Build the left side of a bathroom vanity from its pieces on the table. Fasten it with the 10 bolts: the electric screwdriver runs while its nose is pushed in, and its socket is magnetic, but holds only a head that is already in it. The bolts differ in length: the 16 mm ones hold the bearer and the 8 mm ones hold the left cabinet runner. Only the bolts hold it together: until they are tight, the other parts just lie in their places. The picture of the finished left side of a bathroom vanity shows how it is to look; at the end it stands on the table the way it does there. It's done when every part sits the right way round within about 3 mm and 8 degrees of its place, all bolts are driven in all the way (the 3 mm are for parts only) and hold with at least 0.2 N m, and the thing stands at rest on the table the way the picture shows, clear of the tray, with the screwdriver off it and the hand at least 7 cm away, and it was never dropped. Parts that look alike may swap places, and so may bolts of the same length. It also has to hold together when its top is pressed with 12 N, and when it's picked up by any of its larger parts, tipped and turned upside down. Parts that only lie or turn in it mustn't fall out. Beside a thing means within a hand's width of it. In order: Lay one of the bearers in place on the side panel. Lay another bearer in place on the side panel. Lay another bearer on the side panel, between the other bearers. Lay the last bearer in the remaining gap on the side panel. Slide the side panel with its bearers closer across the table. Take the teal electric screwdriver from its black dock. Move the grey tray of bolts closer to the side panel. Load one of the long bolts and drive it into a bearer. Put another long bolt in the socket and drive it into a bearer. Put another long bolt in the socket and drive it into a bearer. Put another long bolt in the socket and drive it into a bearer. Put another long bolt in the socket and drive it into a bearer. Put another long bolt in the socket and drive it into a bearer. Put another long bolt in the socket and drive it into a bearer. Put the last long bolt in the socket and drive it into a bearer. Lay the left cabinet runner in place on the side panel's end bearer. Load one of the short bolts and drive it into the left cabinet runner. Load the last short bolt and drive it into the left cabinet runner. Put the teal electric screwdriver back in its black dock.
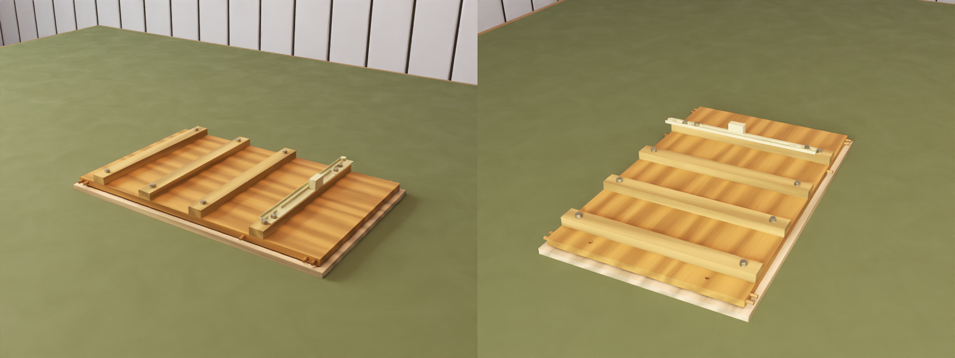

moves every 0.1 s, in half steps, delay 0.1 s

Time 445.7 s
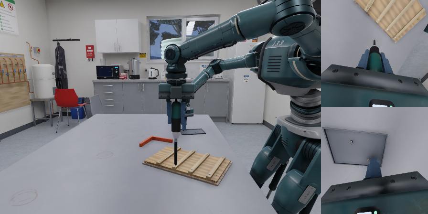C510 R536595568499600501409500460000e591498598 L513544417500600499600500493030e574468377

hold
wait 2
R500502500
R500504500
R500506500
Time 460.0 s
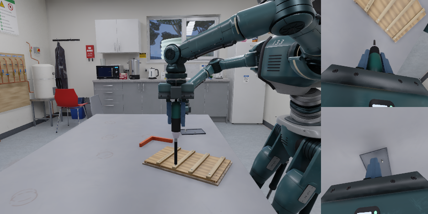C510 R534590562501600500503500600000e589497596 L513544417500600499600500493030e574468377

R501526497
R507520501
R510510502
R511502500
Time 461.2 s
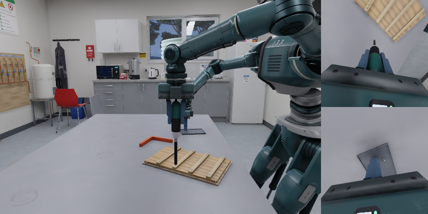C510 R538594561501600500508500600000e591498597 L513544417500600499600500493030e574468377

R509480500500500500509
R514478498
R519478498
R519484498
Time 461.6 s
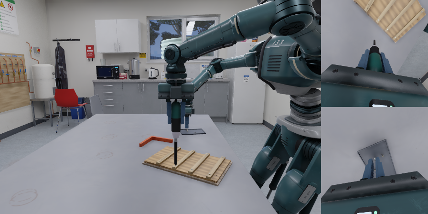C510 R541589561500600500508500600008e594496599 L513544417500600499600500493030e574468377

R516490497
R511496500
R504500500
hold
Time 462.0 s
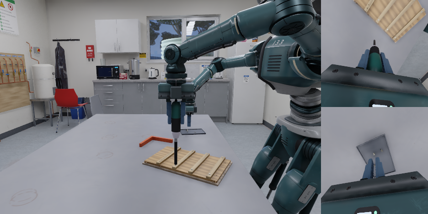C510 R543588561500600500508500600008e595495601 L513544417500600499600500493030e574468377

hold
R500500500
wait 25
R500500500500500496500
R500502500499500492500
R498506501498500481500
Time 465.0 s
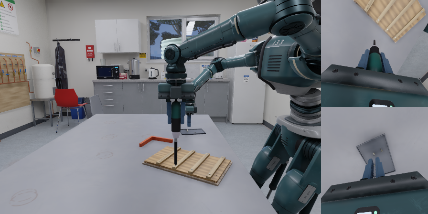C510 R543588561503600500508500600008e594495600 L513544417500600499600500493030e574468377

R496508502498502470500
R496508500496500462500
R496506502496500460500
R496504502496500460500
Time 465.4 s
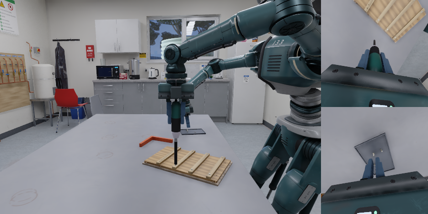C510 R543590561526597498508500600008e585500591 L513544417500600499600500493030e574468377

R496504500496500462500
R499508498498500470500
R501510497500500480500
R500512500500500491500
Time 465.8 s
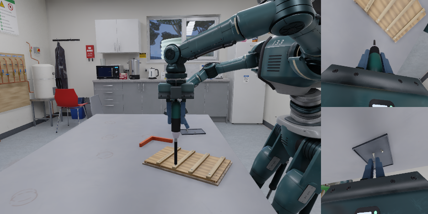C510 R542591561549587495508501600008e578506580 L513544417500600499600500493030e574468377

R501516502
R501514502500500500500
R500510500500500500492
hold
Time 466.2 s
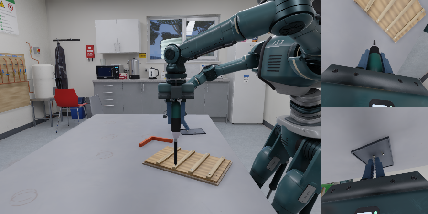C510 R542594561551586495508501600008e577508578 L513544417500600499600500493030e574468377

hold
hold
hold
hold
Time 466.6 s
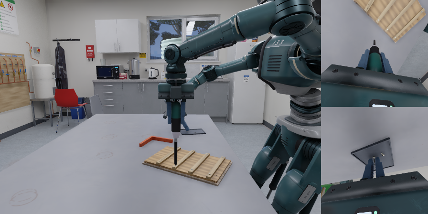C510 R542595561551586495509500600003e577508578 L513544417500600499600500493030e574468377

hold
hold
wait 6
R500498500501500502500
R501498502501500506500
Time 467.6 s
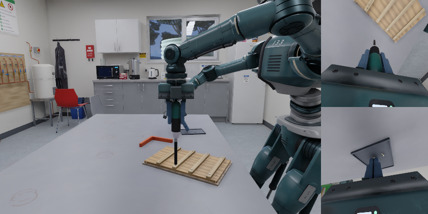C510 R542594561551586495509500600002e577508578 L513544417500600499600500493030e574468377

R503498501501500517500
R504498500503500527500
R504500500503500531500
R504502500503500531500e534470548
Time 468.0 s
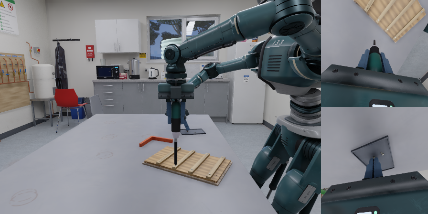C510 R543594562535594497508500600002e583503588 L513544417500600499600500493030e574468377

R504500498502500534500
R504500498502500534500
R502500499502500534500
R504502498504500533500
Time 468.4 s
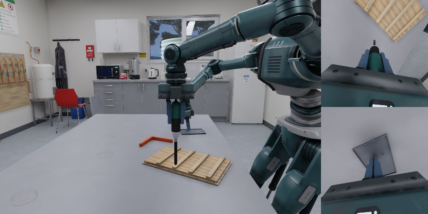C510 R543594561510600499508500600002e591498597 L513544417500600499600500493030e574469377

R504502500504500533500
R503500501502500534500
R503500501502500534500
R503504501502500534500
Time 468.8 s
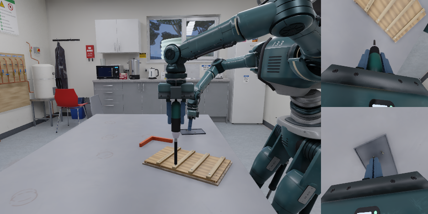C510 R544594561484599501508500600002e598497603 L513544417500600499600500493030e574469377

R502504499502500534500e529506516
R504504498503500531500
R501502497503500527500
R502500499502500519515
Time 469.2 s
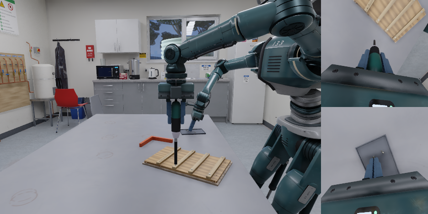C510 R545595561462592503508500600002e604499606 L513544417500600499600500493030e574468377

R500498500502500510508
hold
R500502500500500500500
hold
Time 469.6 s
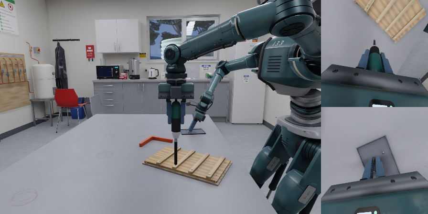C510 R545595561458591503508500600009e606500606 L513544417500600499600500493030e574468377

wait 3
R501498502
R501496502
R499492503
R500486500499500498500
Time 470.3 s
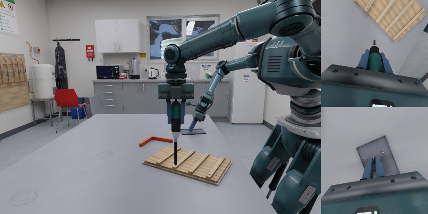C510 R545595561458591503508500600009e606500607 L513544417500600499600500493030e574468377

R502482499499500492500
R502484499499500483500
R504490500498500477500
R506492499497500469500
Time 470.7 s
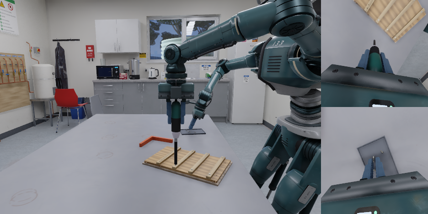C510 R545591561466594503508500600009e604497606 L513544417500600499600500493030e574468377

R507492501497500464500e467478484
R506492499497500464500
R506494499497500469500
R505496498497500477500
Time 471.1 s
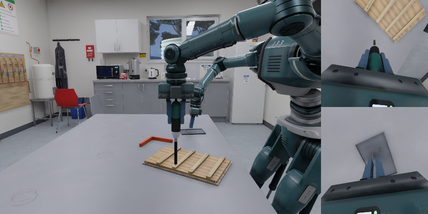C510 R547590561491600501508500600009e598494603 L513544417500600499600500493030e574468377

R504494498498500486500
hold
hold
hold
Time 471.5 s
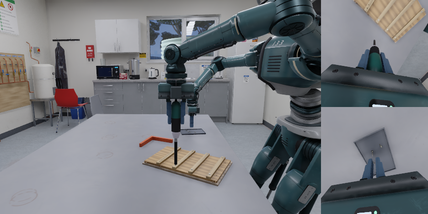C510 R547589561500600500508500600009e596494602 L513544417500600499600500493030e574468377

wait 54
R500502500500502500500
R499512498500514500500
R496522495500526500500
R493530494500530500500
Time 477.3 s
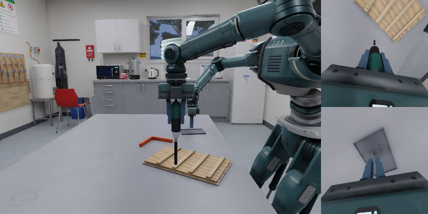C510 R547592560500600500518500598009e595495601 L513544417500600499600500493030e574468377

R491532495500530500500
R494526496500520500500
R499518498
R502510499
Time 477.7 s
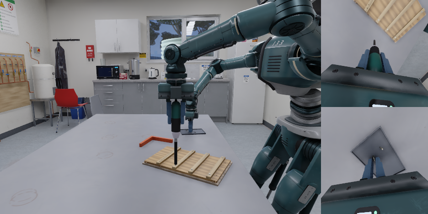C510 R545597559500600500532500595009e593498599 L513544417500600499600500493030e574468377

R503506501
hold
hold
R502504499500500500491
hold
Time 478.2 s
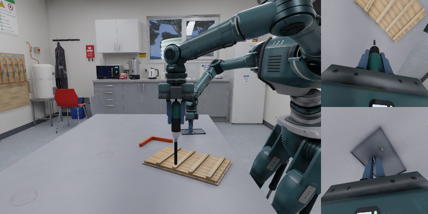C510 R546598559500600500532500595004e593499599 L513544417500600499600500493030e574468377

hold
R501504502
hold
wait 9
R501496502 L498498510506500499500
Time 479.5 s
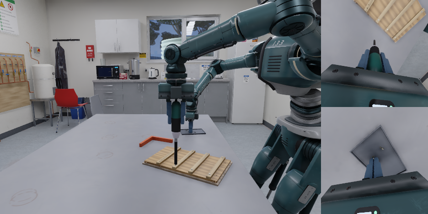C510 R546598559500600499532501595002e593499599 L513544417500600499600500493030e574468377

R501486502 L496494521516500497500
R497466499500498500500e505478507 L494490536531500497500
R498448495498496501500 L493486549545500498500
R492448477494484501500 L494484555551500497500
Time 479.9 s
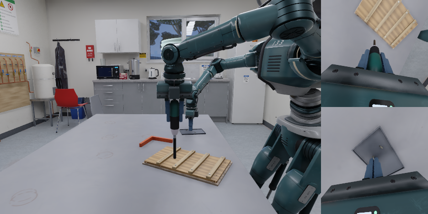C510 R545591559499600499531501595002e594495600 L512542425502598521600499493030e574472375

R483460457492470501500 L493480560553500496500
R471474439486454504500 L493478560553500496500
R465482426484444507500 L493480558553500496500
R464484418482440510500 L494486551547500497500
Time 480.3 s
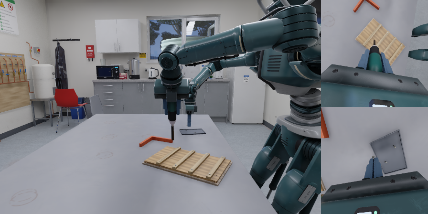C510 R540584547498599490499510599002e590494597 L510538438505582558600499492030e575481372

R465484415481440513500e464504468 L495496544534500498500
R464484418482440514500 L497504534519500498500
R463482420483438516500 L500510524508500499500
R465484419482440519500 L501506513
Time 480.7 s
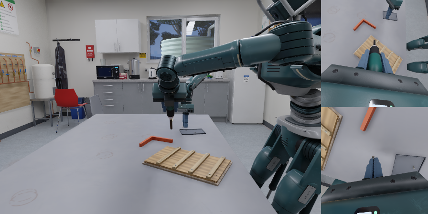C510 R532581529497597476454520586002e583495590 L510538445506571571600499492030e573486373

R468488418483440521500 L502502504
R466484417484440522500
R464480418484442524500
R464480418483444527500
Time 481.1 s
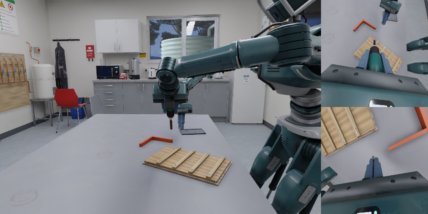C510 R525577511495592462418518555002e577500582 L510539446506570571600499492030e573487374

R464482418484444529500
R463482416484444533500
R464480413485446535500
R466480417487448534500
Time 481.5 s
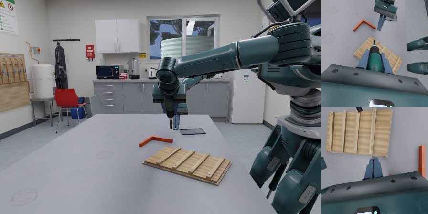C510 R517573492493586449401501515002e572505571 L510539446506571571600499492030e573487374

R464480422487452534500
R472486440488462527500
R483490462493476518500
R492496482496488511500
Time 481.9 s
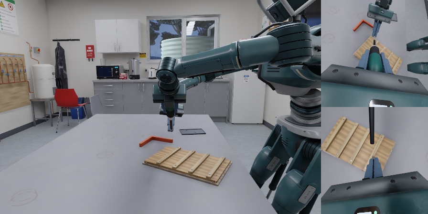C510 R511570479493580441403481487002e569509562 L510539446506571571600499492030e573487374

R498498495498496505500
hold
hold
hold
hold
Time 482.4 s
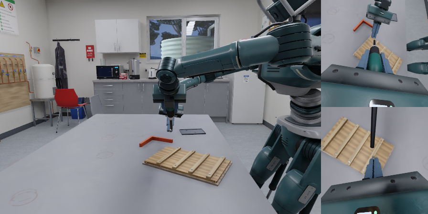C510 R511570478492579440403479486002e569510561 L510539446506571571600499492030e573487374

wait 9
L499500503
L495502509
L494502516
L495504519e490496513
L496506517
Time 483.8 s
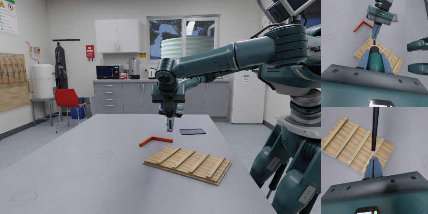C510 R511570478492579440403479486002e569510561 L509540449506571571600499492030e572487376

R500498500 L498502510
L498502505
L500502504
L501504506
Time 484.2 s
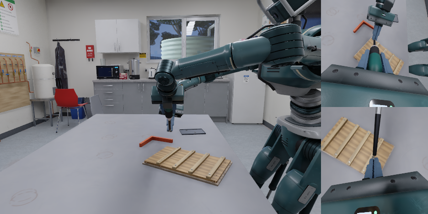C510 R511570478492579440403479486002e569510561 L508541451506571571600499492030e571487377

L502504504
L503502501
L505500502
L507500501
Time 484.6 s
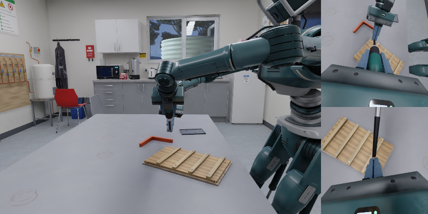C510 R511570478492580440403479486002e569510561 L509541451506570571600499492030e571487377

L505500502
R502498499500504496500
R502498499497516484500
R504498498498526475500 L501502502
